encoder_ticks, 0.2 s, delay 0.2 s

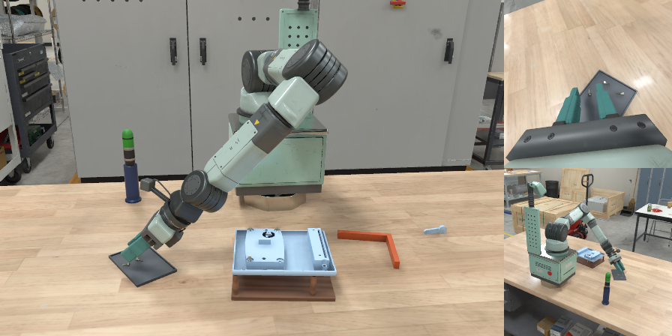R joints -11 78 -45 108 -28 9 -54, 349 -373 46, -17 -72 -67, -97 22 0, 31. Camera 1257 -218 573, -93 11 -35, 11 99 1
1924,2931,1540,3282,1732,2148,1431,31

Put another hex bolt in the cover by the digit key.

1927,2954,1536,3277,1732,2128,1437,16
